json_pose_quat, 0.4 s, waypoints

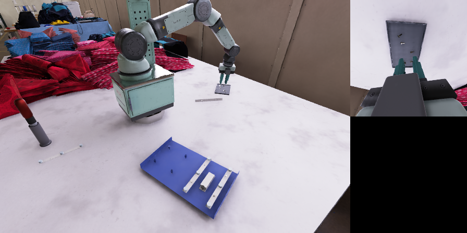R 29 570 54, -15 2 -99, -61 -79 7, 24. Camera 772 -308 553, -69 44 -58, 56 83 -3
{"arm": {"position": [0.029, 0.570, 0.054], "rotation": [0.013, 0.943, -0.323, -0.076], "gripper": 0.024}}

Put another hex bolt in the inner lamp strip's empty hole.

{"arm": {"position": [0.005, 0.607, 0.035], "rotation": [-0.022, 0.944, -0.323, -0.067]}}
